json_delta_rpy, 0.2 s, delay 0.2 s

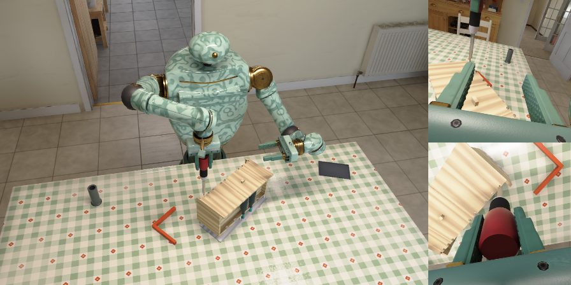R 547 -95 351, 2 0 -100, 1 -100 0, 36. L 471 160 305, 0 -100 -6, -100 0 -1, 60. Base. Camera 1487 -243 1318, -73 14 -67, 18 98 1

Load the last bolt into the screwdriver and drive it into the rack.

{"right": {"position": {"x": 0.6, "y": -0.4, "z": -1.0}, "grip": 0.00}}
